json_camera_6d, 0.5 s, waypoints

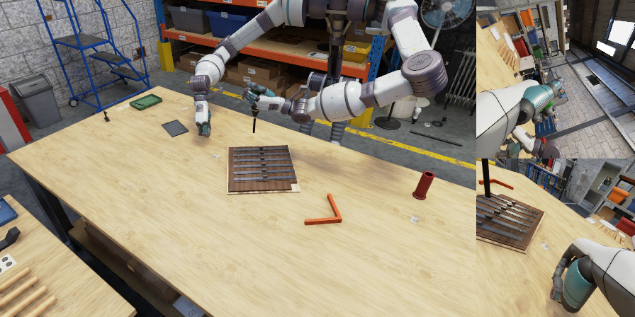R -149 -115 1502, 16 78 61, -19 63 -75, 0, tips 24 50 133, 28 65 135, 9 54 84. L 39 -304 1263, -66 -66 35, 73 -45 52, 0, tips 85 -117 98, 31 -61 103, 7 -56 96. Base. Camera 844, -3 -80 -60
{"right": {"position": [-0.149, -0.115, 1.502], "rotation": [0.969, -0.002, -0.245, -0.189, 0.630, -0.753], "gripper": 0.000, "thumb": [0.024, 0.050, 0.133], "index": [0.028, 0.065, 0.135], "middle": [0.009, 0.054, 0.084]}, "left": {"position": [0.039, -0.304, 1.263], "rotation": [0.192, -0.598, -0.778, 0.725, -0.448, 0.523], "gripper": 0.000, "thumb": [0.085, -0.117, 0.098], "index": [0.031, -0.061, 0.103], "middle": [0.007, -0.056, 0.096]}, "base": [0.000, 0.000, 0.000]}

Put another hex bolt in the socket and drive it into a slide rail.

{"right": {"position": [-0.149, -0.110, 1.494], "rotation": [0.941, -0.105, -0.322, -0.133, 0.759, -0.637], "gripper": 0.001, "thumb": [0.024, 0.052, 0.132], "index": [0.029, 0.063, 0.134], "middle": [0.009, 0.054, 0.084]}, "left": {"position": [0.021, -0.288, 1.253], "rotation": [0.343, -0.439, -0.831, 0.630, -0.549, 0.550], "gripper": 0.000, "thumb": [0.083, -0.118, 0.098], "index": [0.032, -0.061, 0.101], "middle": [0.007, -0.057, 0.092]}, "base": [0.000, 0.000, 0.000]}
